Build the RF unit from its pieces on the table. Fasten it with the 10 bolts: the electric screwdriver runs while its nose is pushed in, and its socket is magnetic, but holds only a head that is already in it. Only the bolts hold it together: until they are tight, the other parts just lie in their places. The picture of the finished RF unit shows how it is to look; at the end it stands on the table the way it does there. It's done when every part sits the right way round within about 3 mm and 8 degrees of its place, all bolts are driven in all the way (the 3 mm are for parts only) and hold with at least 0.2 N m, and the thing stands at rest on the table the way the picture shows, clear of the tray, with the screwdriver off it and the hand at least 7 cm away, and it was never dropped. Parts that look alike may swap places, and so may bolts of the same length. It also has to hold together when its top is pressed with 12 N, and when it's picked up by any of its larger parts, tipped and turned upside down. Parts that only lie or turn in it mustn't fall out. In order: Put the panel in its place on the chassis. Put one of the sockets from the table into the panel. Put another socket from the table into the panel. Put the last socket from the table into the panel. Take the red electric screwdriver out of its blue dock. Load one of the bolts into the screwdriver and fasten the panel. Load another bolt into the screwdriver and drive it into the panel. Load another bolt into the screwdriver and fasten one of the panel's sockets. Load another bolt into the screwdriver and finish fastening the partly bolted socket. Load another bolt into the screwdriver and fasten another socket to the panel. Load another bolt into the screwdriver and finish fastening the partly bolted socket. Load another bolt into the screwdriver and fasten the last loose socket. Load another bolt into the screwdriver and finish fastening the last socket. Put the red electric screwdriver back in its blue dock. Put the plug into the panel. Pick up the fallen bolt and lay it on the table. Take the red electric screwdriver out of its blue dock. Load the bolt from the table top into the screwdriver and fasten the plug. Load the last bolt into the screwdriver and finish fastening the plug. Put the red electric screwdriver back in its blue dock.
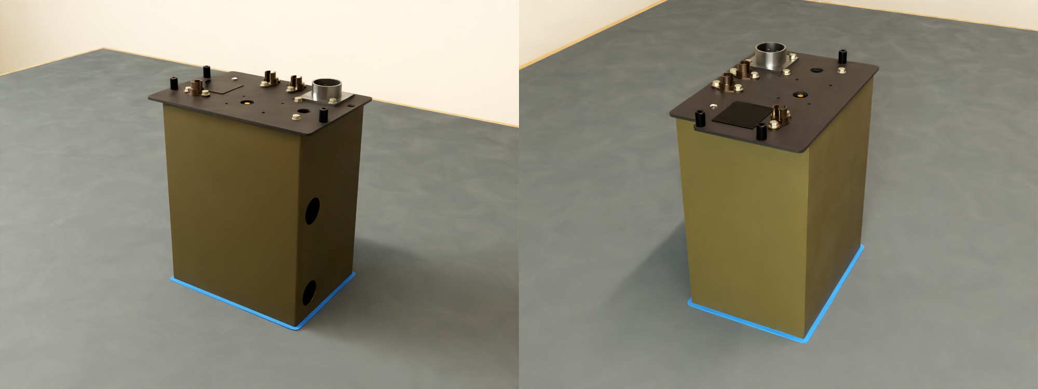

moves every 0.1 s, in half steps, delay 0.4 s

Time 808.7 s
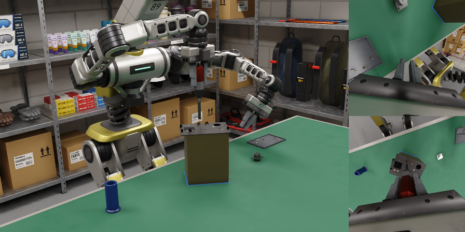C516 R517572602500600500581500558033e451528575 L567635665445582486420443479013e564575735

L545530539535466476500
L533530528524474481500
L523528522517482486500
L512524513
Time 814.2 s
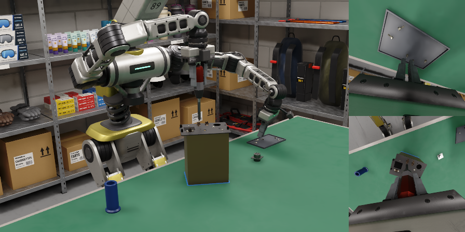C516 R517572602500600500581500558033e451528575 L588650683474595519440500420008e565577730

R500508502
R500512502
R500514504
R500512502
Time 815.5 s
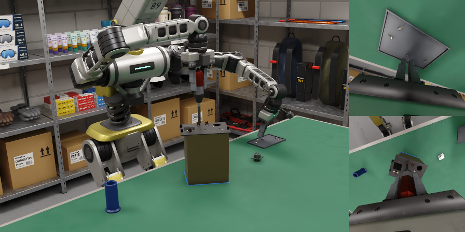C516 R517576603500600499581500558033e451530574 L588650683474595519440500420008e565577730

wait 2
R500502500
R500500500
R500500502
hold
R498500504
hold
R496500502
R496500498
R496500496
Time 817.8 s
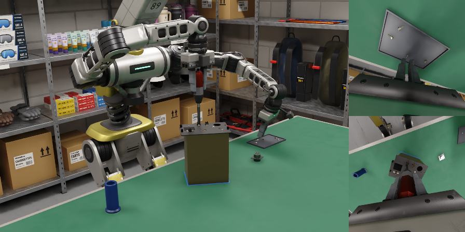C516 R516576603500600500581500558033e451530574 L588650683474595519440500420008e565577730

hold
R500500500
hold
hold
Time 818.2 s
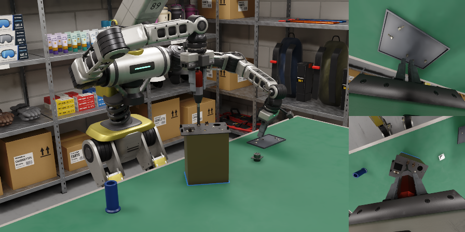C516 R516576603500600500581500558033e450530573 L588650683474595519440500420008e565577730

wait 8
R500502500
hold
R502502498
hold
R504502500
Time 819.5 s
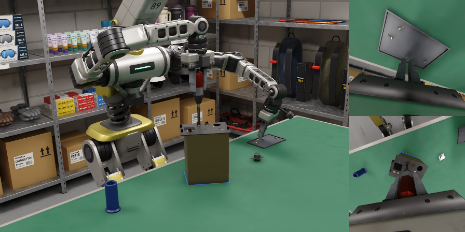C516 R516577603500600500581500558033e451530574 L588650683474595519440500420008e565577730

R502502502
R500500504
R496500504
R496500502
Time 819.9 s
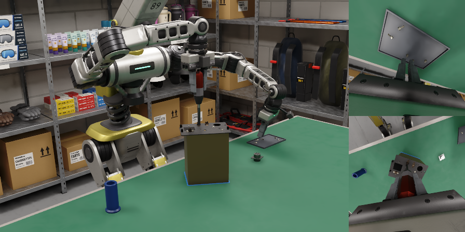C516 R516577603500600500581500558033e451531573 L588650683474595519440500420008e565577730

R496500500
R496500498
R498502496
R500502496
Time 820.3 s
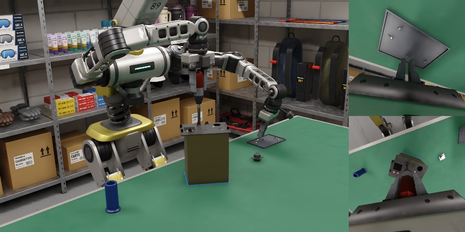C516 R516577603500600499581501558033e451530574 L588650683474595519440500420008e565577730

hold
R502502498
hold
R500502500
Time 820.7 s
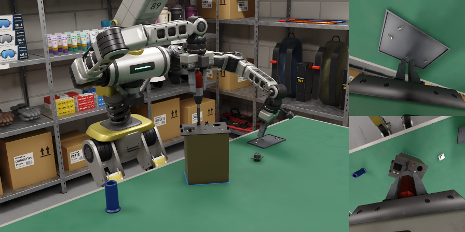C516 R516577603501600500581499558033e450530573 L588650683474595519440500420008e565577730

R498502502
hold
hold
hold
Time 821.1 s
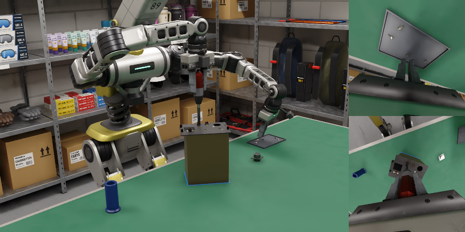C516 R516577603500600500581500558033e451531573 L588650683474595519440500420008e565577730

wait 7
R500504500
R500506500
R498508500
R498508500
hold
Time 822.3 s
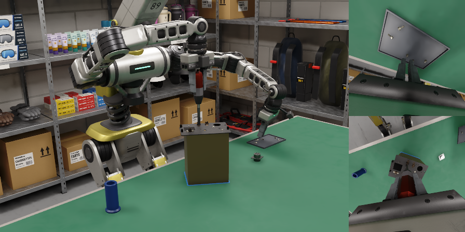C516 R516577603500600500581500558033e451530573 L588650683474595519440500420008e565577730

R500508500
hold
hold
hold
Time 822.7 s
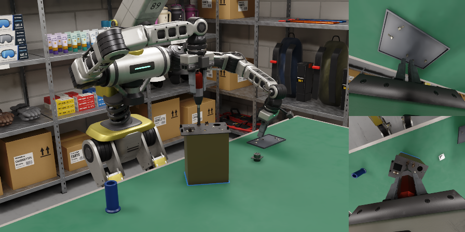C516 R516578603501600499581500558033e450531573 L588650683474595519440500420008e565577730

hold
hold
hold
hold
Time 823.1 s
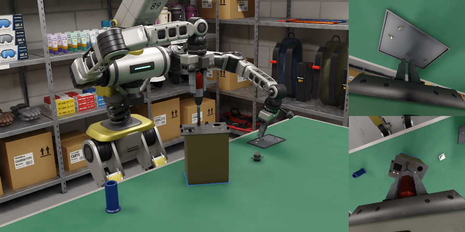C516 R516578603501600499581500558033e451531573 L588650683474595519440500420008e565577730

hold
hold
hold
hold
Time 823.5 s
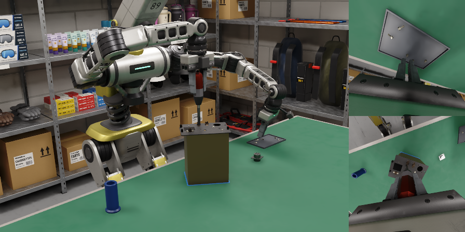C516 R516578603501600499581500558033e451531573 L588650683474595519440500420008e565577730

hold
hold
hold
hold
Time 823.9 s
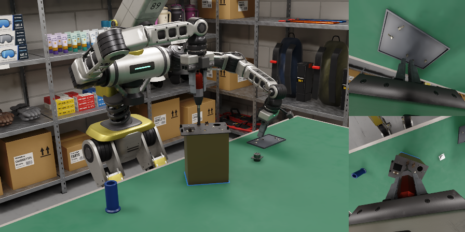C516 R516578603501600499581500558033e451531573 L588650683474595519440500420008e565577730

hold
hold
R500506498
hold
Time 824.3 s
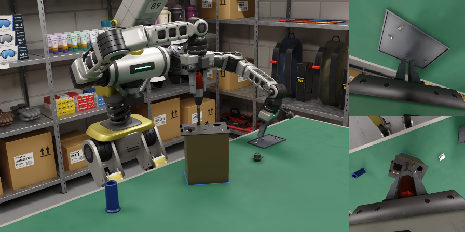C516 R516578603501600499581500558033e451531573 L588650683474595519440500420008e565577730

hold
hold
hold
R500506500
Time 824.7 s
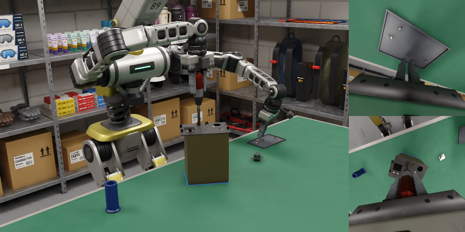C516 R516578603500600500581500558033e451531573 L588650683474595519440500420008e565577730

hold
R500508500
hold
hold
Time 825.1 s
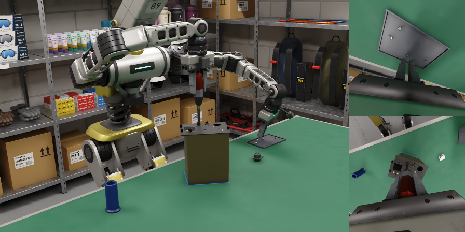C516 R516578603500600500581500558033e451531573 L588650683474595519440500420008e565577730

hold
R500508500
hold
hold
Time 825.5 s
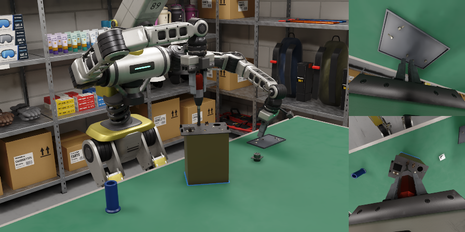C516 R516579603500600500581500558033e451531573 L588650683474595519440500420008e565577730

R500506498
hold
R500508498
hold
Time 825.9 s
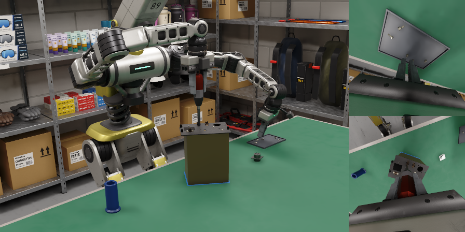C516 R516579603500600500581500558033e451531573 L588650683474595519440500420008e565577730

hold
hold
hold
hold
hold
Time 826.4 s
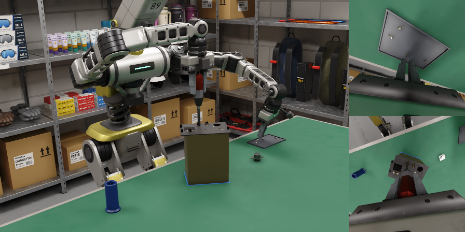C516 R516579603500600500581500558033e451531573 L588650683474595519440500420008e565577730

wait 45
R500506498 L502502500
R500504498 L502506502502498500500
R500500498 L502510504
R500496500 L500514502500498500500
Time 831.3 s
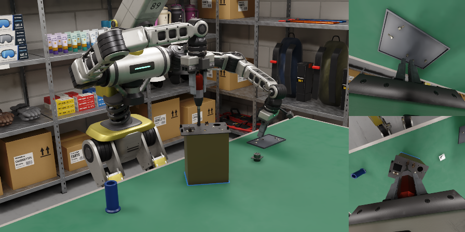C516 R516579603500600500581500558033e451531573 L588650683474595519440500420008e565577730

R498492500 L500514500
R498488502 L498512500
R498478502 L498508502
R500466502
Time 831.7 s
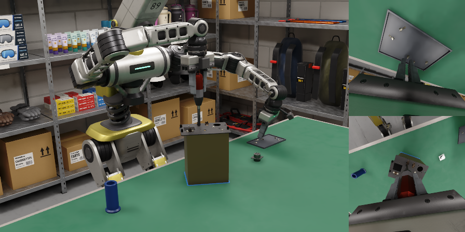C516 R516578603500600500581500558033e451531573 L588652684474595519441500419008e565577730

R502468502
R502474500
R500482500
R500490502
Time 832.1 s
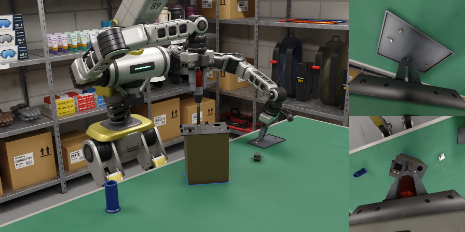C516 R516576603500600500581500558033e451530573 L588654684474595519442500419008e565578730

hold
hold
hold
hold
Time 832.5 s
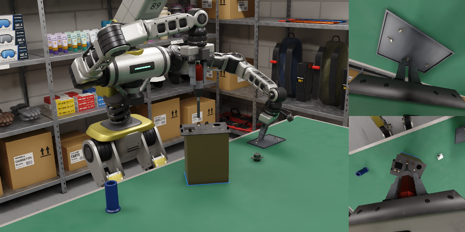C516 R516571603500600500581500558033e451528575 L588654684474595519442500419009e565578730

hold
hold
L500502500500500500491
hold
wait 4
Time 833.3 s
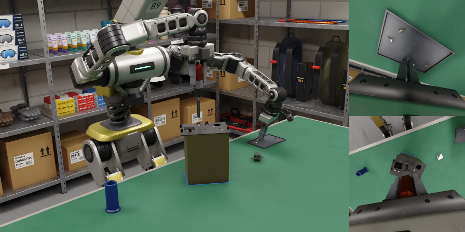C516 R516571603500600500581500558033e451528575 L588654684474595519442500419005e565578730

L500500500
L498496502
L498492500
R500498500 L500486498
L500484498
L500486500
L500490500
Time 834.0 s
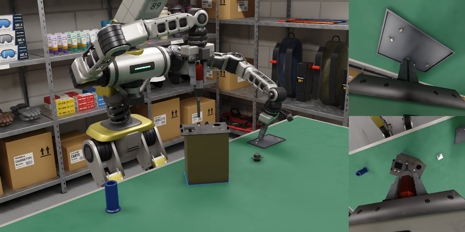C516 R516571603500600500581500558033e451528575 L588653684474595519442500419002e565578730

hold
L500498500
hold
hold
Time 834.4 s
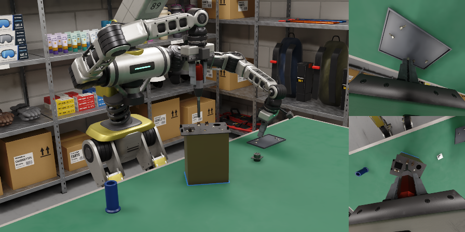C516 R516571603500600500581500558033e451528575 L588650684474595519442500419002e565577731

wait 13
L498494498
L495486494496504502500
L484476486491512507500
L473468477483520510500
L458464465474532515500
L446462454464542520500
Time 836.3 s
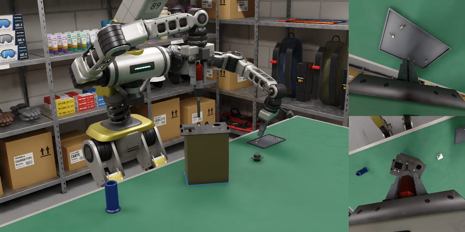C516 R516571603500600500581500558033e451528575 L588650684474595519442500419002e565576731

L435460443456552521500
L426458438448556522500
L424458436444558520500
L428458436442558517500
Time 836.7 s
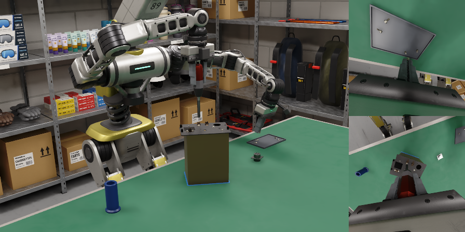C516 R516571603500600500581500558033e451528575 L583644680470595513433489426002e564574733

L428456436437556513500
L426456438435552509500
L424456438434550506500
L424456436432548502500
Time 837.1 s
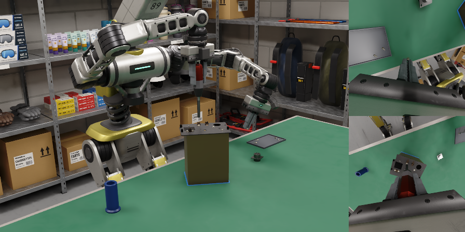C516 R516571603500600500581500558033e451528575 L567634666456589493414455474002e564573735

R502492504 L426456434429544498500
R503486512 L430458436429540494500e505504491
R507482523e508484521 L435466443437534493500
R512482535 L444474450447526494500
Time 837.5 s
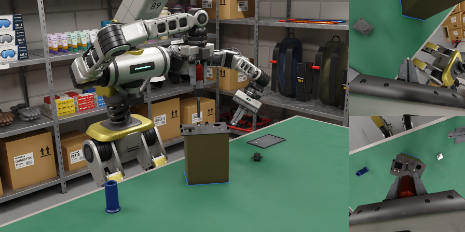C516 R516571603500600500581500558033e451528575 L551625652443578473419451531002e563573736

R520486550 L451484459461520496500
R525498564 L460494468473512497500
R526512566 L471502477486506498500
R523526562 L480506486494502499500
